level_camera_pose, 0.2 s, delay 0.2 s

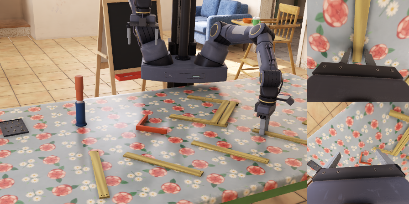R -41 371 1739, 0 100 0, 100 0 -1, 110. L 473 671 1461, 1 100 1, -52 1 -86, 40. Base. Camera 1446, 1 36 93, 100 -2 0
R490593685500600500600500499110 L618668615501600501448501414040 B500500500

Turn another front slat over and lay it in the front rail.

L618667615501600500448501414021
